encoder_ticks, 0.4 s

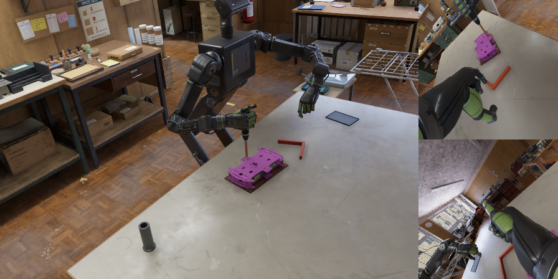R joints -17 32 35 118 114 -53 27, 394 -306 1033, 26 97 4, 96 -26 7, 0, tips 65 95 80, 22 41 72, 5 39 72, -11 37 71, -28 40 73. L joints 73 29 -77 90 96 -64 -36, 472 10 894, 0 0 -100, 1 100 0, 39, tips 15 -10 115, 15 -84 116, 6 -44 74, -10 -40 66, -21 -39 59. Torso joints 392. Base. Camera 1198 -1470 1759, -59 62 -52, 76 64 -9
1859,2409,2448,3388,3350,1451,2357,0,65,95,80,22,41,72,5,39,72,-11,37,71,-28,40,73,2879,2373,1175,3066,3136,1324,1640,39,15,-10,115,15,-84,116,6,-44,74,-10,-40,66,-21,-39,59,392,0,0,2048

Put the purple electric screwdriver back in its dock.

1864,2451,2466,3420,3340,1470,2425,0,65,96,79,22,42,68,5,41,68,-12,38,67,-28,40,71,2879,2373,1175,3067,3136,1324,1640,39,15,-9,115,15,-84,117,6,-44,74,-10,-40,66,-21,-39,59,392,0,0,2048
